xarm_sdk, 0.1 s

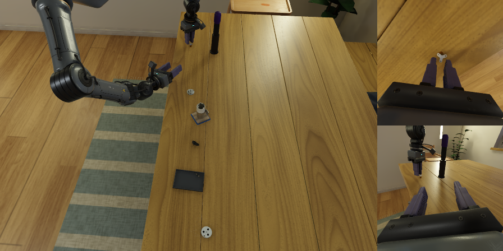R 345 -35 119, 25 97 -8, 94 -22 27, 60. L 292 290 30, -4 -4 -100, -56 -83 6, 19. Base. Camera 750 -846 918, -22 54 -81, 93 38 0
right.set_servo_cartesian([345.2, -35.5, 119.1, 106.8, -73.9, 149.4])
right.set_gripper_position(542)
left.set_servo_cartesian([291.9, 289.9, 30.3, 176.7, 0.6, -34.2])
left.set_gripper_position(175)
base.move(0.0, 0.0, 0.0)

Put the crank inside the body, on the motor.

right.set_servo_cartesian([345.0, -35.5, 119.0, 107.0, -73.9, 149.2])
left.set_servo_cartesian([291.5, 290.3, 30.1, 176.7, 0.6, -34.1])
left.set_gripper_position(148)
base.move(0.2, -0.1, 0.0)
